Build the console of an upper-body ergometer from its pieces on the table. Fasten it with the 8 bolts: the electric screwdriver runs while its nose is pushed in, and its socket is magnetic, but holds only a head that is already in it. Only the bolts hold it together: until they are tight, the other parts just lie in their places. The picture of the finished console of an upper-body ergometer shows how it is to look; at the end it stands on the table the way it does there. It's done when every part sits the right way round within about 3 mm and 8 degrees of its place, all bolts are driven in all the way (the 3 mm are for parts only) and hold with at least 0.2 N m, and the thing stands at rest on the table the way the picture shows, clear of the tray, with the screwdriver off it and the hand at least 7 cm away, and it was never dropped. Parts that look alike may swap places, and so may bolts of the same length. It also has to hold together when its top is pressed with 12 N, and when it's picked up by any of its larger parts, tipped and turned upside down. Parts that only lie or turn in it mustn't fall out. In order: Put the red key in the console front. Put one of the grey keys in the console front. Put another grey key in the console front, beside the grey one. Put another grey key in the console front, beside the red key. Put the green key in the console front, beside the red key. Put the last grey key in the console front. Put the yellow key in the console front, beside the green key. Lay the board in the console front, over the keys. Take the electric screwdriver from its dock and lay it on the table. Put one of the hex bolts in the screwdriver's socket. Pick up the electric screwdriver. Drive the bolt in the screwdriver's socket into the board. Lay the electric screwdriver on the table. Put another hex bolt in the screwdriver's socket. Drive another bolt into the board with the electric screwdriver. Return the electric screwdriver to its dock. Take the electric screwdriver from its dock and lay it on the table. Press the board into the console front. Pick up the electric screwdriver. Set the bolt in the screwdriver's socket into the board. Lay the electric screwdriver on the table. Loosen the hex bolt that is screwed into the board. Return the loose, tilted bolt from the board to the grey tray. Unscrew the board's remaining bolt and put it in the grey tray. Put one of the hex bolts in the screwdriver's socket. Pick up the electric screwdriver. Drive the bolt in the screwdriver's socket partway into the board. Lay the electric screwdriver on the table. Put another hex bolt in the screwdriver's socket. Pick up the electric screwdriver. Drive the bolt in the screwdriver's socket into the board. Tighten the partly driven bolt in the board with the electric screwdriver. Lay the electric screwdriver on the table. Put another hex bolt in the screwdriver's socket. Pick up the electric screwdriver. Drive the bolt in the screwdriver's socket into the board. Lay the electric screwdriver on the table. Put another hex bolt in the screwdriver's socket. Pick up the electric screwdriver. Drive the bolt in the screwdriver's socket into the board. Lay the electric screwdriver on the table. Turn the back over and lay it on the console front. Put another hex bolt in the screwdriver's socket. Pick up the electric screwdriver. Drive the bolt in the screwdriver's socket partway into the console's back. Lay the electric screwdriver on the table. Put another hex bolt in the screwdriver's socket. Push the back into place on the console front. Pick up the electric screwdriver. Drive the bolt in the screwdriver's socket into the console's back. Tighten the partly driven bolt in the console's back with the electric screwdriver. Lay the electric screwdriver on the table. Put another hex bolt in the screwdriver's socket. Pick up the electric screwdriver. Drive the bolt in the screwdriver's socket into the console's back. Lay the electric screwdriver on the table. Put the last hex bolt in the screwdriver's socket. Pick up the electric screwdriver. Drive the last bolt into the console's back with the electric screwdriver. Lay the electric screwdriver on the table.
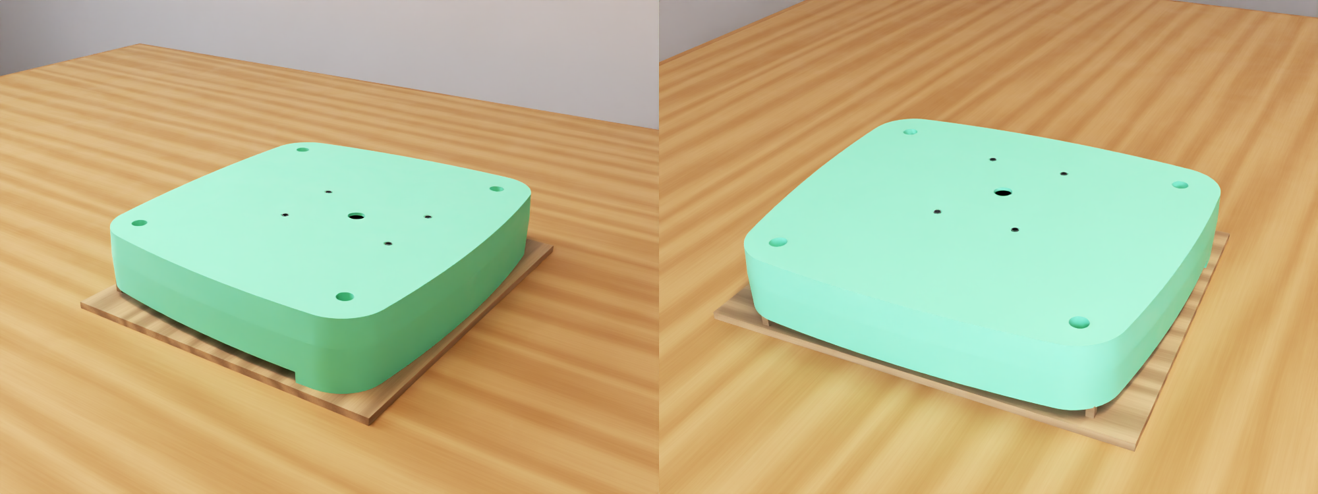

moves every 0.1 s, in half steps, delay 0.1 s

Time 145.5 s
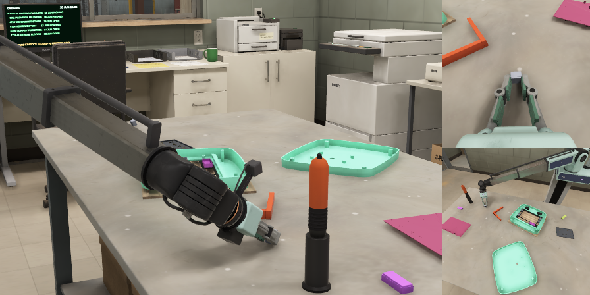C513 R520613541554556562577497436018e471574519

hold
hold
R503498503497500503500
R507494508482500515500
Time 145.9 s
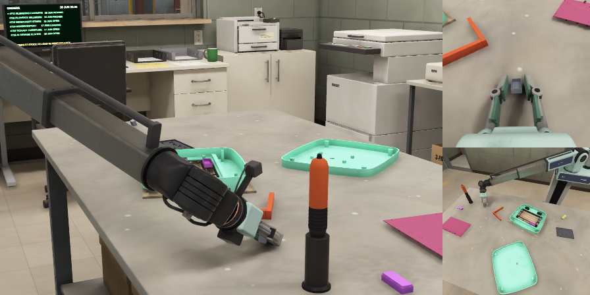C513 R520613541554557562577497436032e471574519

R512488515466500528500
R512484515455500539500
R510482509450500541500
R507486506448500544500
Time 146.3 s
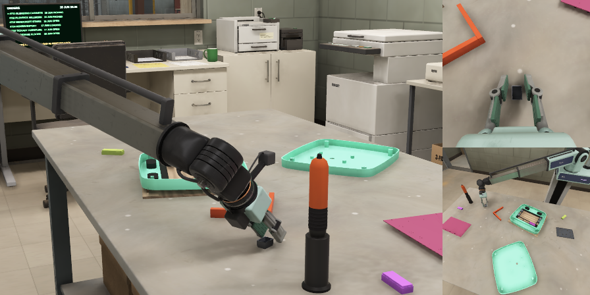C513 R521612543543575550577498437032e477565527

R506488504448500542500
R506492504450500541500
R507494506450500541500
R507496506450500541500
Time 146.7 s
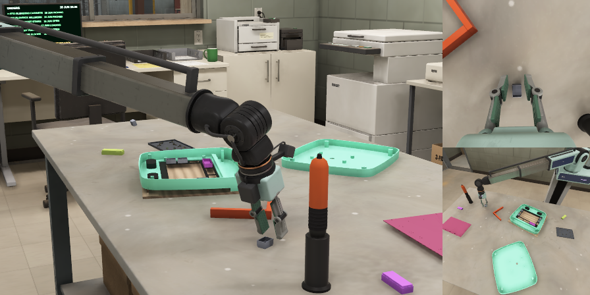C513 R522612543521595524578498437032e489553541

R505498507448500544500
R505502507448500544500
R505504507448500542500
R505508507450500541500
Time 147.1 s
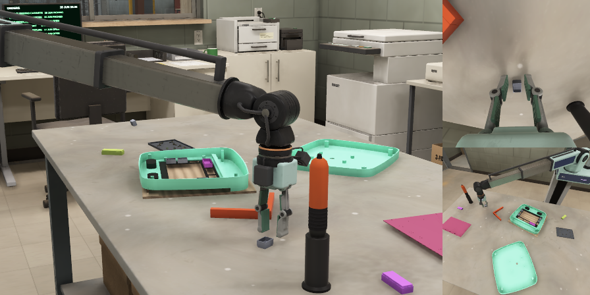C513 R522612544499600497578499438032e502549557

R504510505450500541500
R504512505450500543500
R504512505453500540500
R504508505468500528500
